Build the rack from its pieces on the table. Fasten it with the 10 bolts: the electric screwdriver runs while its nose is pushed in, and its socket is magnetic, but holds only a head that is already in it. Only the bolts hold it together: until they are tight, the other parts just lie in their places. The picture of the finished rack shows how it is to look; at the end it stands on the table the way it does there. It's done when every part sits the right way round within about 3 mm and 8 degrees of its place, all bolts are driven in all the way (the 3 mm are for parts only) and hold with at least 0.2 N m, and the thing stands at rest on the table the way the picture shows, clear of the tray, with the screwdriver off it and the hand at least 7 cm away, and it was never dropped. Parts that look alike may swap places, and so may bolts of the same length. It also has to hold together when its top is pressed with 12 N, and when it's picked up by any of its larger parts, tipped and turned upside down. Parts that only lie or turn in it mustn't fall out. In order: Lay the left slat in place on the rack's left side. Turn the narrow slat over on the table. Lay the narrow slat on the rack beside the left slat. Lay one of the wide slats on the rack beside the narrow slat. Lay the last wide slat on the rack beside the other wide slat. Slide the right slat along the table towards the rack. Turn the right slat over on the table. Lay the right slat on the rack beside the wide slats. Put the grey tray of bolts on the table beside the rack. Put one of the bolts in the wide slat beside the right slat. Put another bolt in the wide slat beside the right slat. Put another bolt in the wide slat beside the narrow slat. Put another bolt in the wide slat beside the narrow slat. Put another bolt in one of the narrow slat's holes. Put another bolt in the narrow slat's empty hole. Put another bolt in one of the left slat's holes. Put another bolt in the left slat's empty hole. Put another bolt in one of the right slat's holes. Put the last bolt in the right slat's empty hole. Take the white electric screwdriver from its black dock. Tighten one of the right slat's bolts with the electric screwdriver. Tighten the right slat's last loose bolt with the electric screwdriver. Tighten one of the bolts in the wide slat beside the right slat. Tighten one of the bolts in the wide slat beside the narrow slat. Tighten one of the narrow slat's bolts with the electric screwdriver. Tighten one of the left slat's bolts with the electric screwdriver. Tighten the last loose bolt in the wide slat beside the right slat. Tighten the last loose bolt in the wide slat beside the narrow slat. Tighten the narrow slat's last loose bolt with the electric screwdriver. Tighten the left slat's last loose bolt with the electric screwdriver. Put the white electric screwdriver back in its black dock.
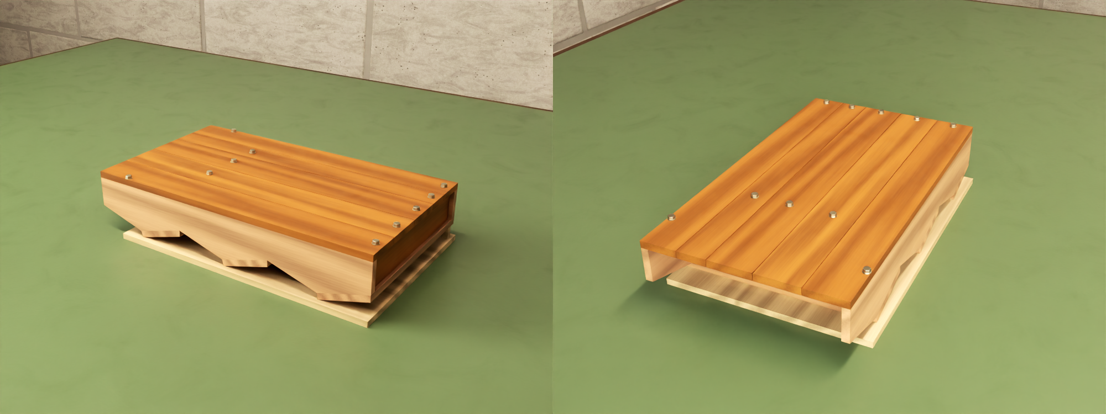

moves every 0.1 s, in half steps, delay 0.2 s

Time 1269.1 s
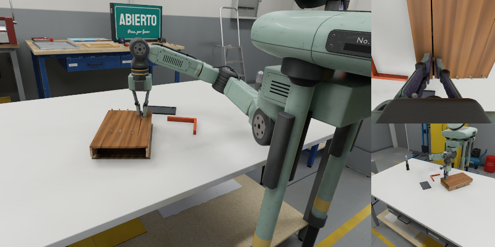C523 R461591492503600501400503495011e544559504

hold
Re482548498
hold
hold
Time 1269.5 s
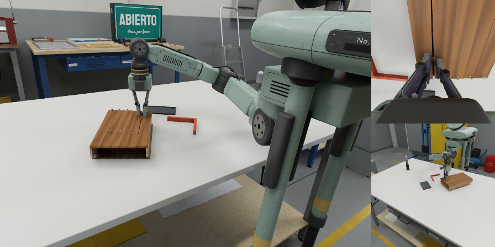C523 R461591492503600501400503495011e542563504

hold
hold
hold
hold
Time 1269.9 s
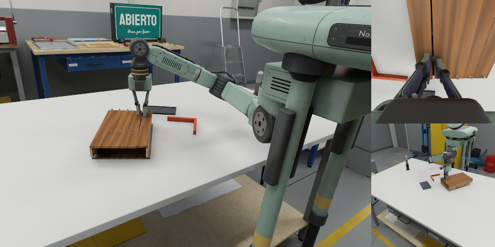C523 R461591492503600501400503495011e541565504

hold
hold
hold
hold
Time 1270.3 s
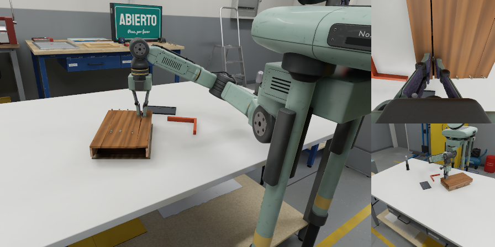C523 R461591492503600501400503495011e541565504

hold
hold
hold
R500504500500500500496
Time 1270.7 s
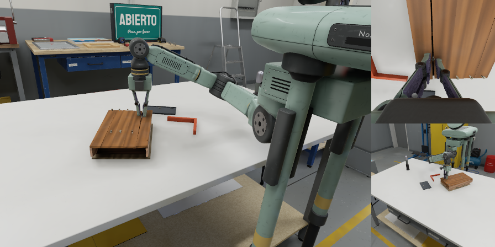C523 R461591492503600501400503495011e541565504

hold
hold
hold
hold
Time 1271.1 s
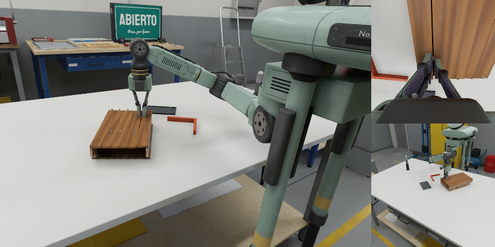C523 R461591492503600500400503495005e541566504

hold
hold
R498500500
R498496500
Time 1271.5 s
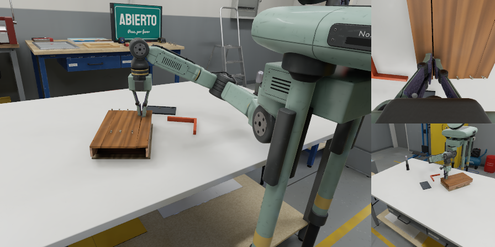C523 R461591492503600500400503495005e541565504

R500492500
R500486500
R500484500
R500482500
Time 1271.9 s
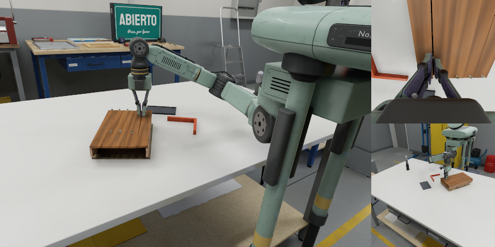C523 R461590492503600501400503495005e541565504

R500486500
hold
hold
hold
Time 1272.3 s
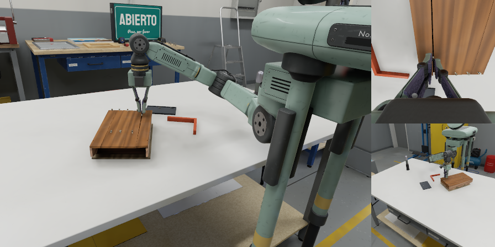C523 R461587492503600501400503495005e541563503

hold
Re504490500
hold
hold
hold
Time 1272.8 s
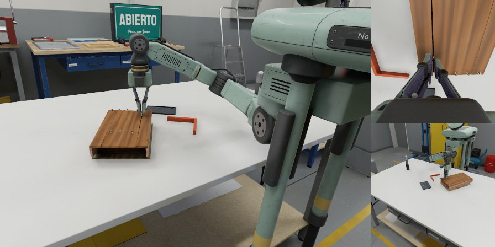C523 R461588492503600501400503495005e541562504

hold
hold
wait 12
R497490494e498484498
R491478485e496462496
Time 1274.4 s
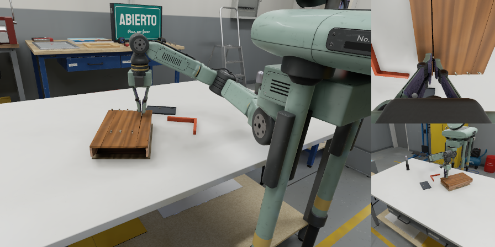C523 R461587492503600501400503495005e541562504

R479478462e489440489
R463484437e481424482
R457494418500500502500e472420473
R454496408e461436468
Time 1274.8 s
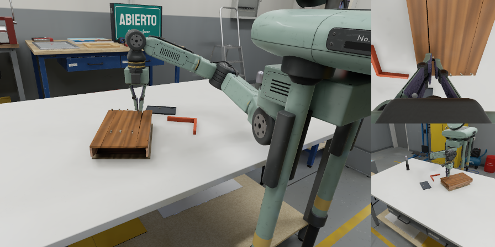C523 R455583482503600501400503495005e539551501

R454500406
R452498403e439486467
R450498403498500502500
R450500405
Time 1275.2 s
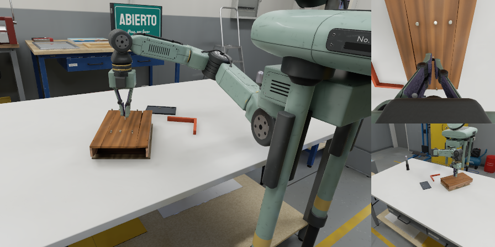C523 R447583465502600501400502495005e528542494

R450502405e438496456
R450502403500500504500
R457504416
R468512433
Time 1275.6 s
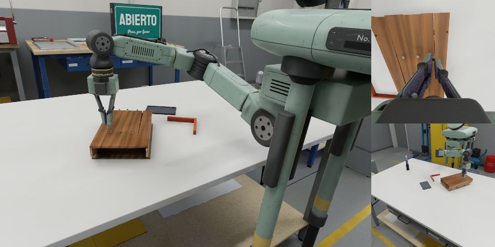C523 R436583444501600500400501495005e514541485

R481516460e476502480
R493516483
R498512496
R500508502
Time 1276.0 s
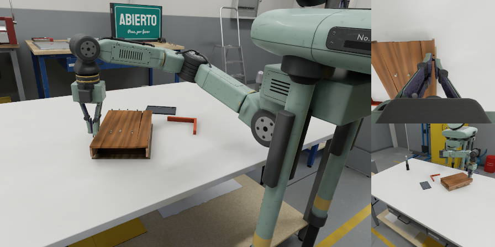C523 R432586435500600501400500495005e508542480

hold
hold
hold
hold
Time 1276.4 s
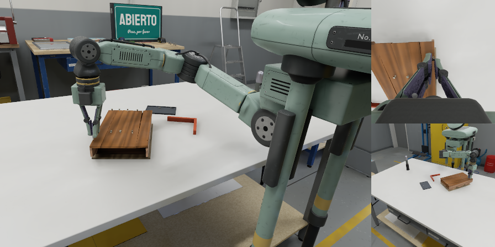C523 R432587435500600500400500495005e508542480

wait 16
R500502500
R500504502502500500500
R500504502
R500502500
R500502500
R500504500
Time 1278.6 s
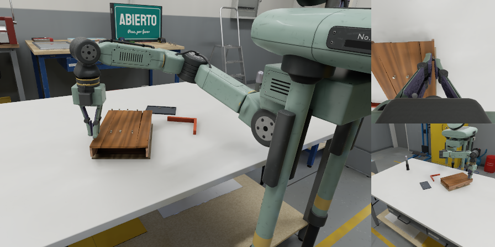C523 R432587435500600501400500495005e508542480

R500504500
hold
R500502500
R500504500
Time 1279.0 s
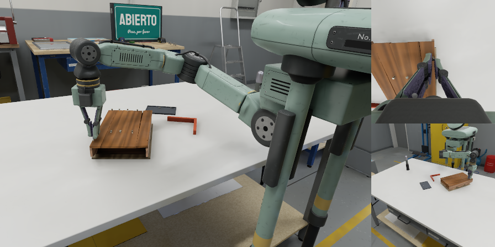C523 R432588435500600501400500495005e508543480

R500504500
R500504500
R500504500
R500504500
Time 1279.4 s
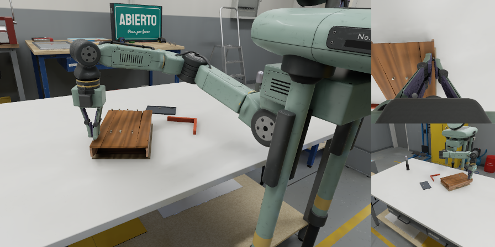C523 R432589435500600501400500495005e508543480

R500504500
R500504500
hold
hold
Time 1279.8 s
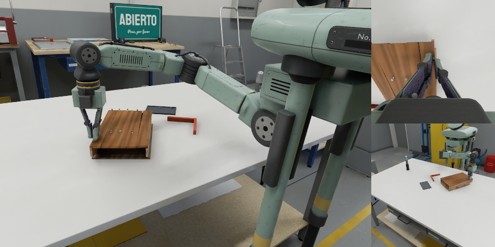C523 R431589435500600501400500495005e508544481

hold
hold
Re459644490
hold
hold
